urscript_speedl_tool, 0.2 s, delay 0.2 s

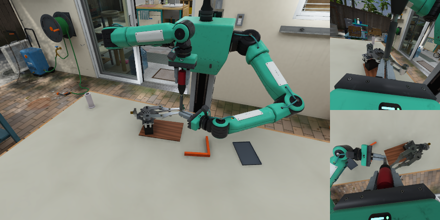R 66 376 701, 0 100 0, -93 0 37, 37. L 72 558 698, -74 11 66, 67 -1 74, 5. Base. Camera 1510, -2 61 79, 100 3 0

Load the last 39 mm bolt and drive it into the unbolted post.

speedl(in_tool([0.003, -0.002, 0.017, 0.00, 0.00, 0.00]), a=5) # right
rq_move(255) # right
speedl(in_tool([0.000, 0.000, 0.000, 0.00, 0.00, 0.00]), a=5) # left
rq_move(255) # left
set_base([0.000, 0.000, 0.00])
